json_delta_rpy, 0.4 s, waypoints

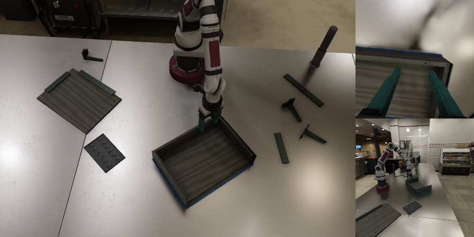R 344 100 81, -1 0 -100, -61 79 0, 56. Camera 981 36 1108, -54 -5 -84, -8 100 0

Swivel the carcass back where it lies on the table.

{"arm": {"position": {"x": -3.6, "y": -4.6, "z": -46.8}, "rotation": {"roll": 0.0, "pitch": 0.0, "yaw": 0.3}}}
